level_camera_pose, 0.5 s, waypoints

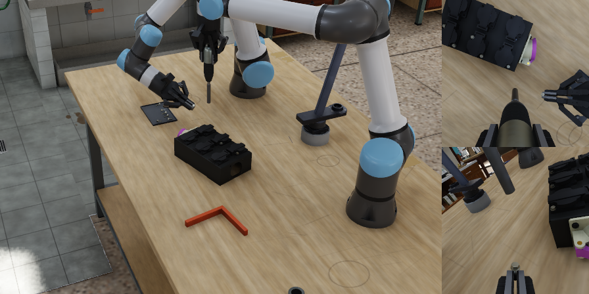R -97 1092 1921, 82 45 -35, -53 38 -76, 3. L -25 871 1856, 0 100 -2, -90 1 44, 34. Camera 1946, 1 55 83, 100 -2 0
R476773730582545465447538424003 L494718714500600498410501544034

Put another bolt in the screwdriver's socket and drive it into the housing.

R482771723588525459455510411000 L494718714500600498410501544024
